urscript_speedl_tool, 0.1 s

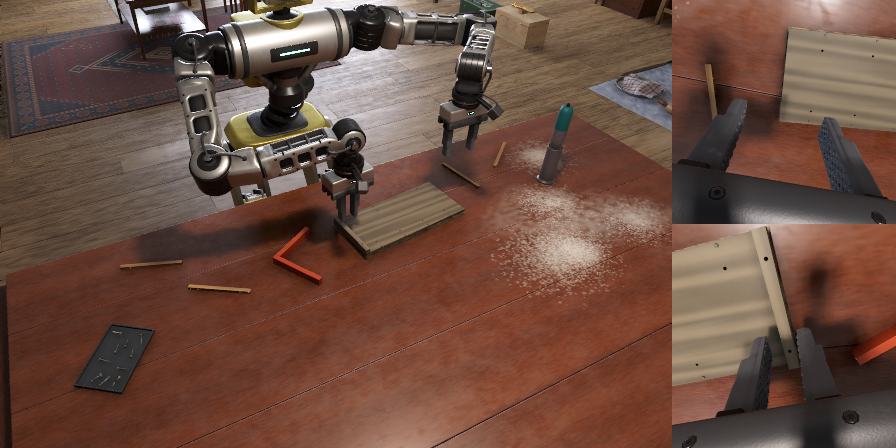R 24 797 973, 0 100 0, -84 0 -54, 22. L 296 709 1116, 0 100 0, -90 0 -43, 59. Base. Camera 880, 0 65 76, 100 1 0

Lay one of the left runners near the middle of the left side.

speedl(in_tool([-0.012, 0.001, -0.014, 0.00, 0.00, 0.00]), a=5) # right
rq_move(203) # right
speedl(in_tool([0.000, 0.000, 0.000, 0.00, 0.00, 0.00]), a=5) # left
rq_move(117) # left
set_base([0.000, 0.000, 0.00])
